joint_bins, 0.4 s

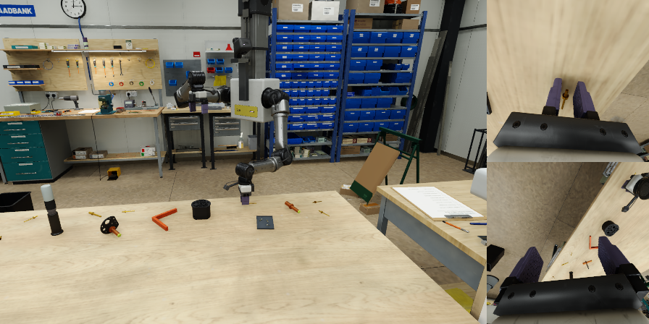R joints 88 5 -64 83 85 -115 76, 516 40 470, 0 0 -100, 0 100 0, 94. L joints 18 21 -5 81 22 -97 144, 503 372 21, 0 0 -100, -60 -80 0, 23. Torso joints 409. Base. Camera 1495 1293 689, -69 -65 -32, -68 73 -1

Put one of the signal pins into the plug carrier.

128 128 128 128 128 128 128 255 129 128 128 126 128 129 127 62 128 128 128 128
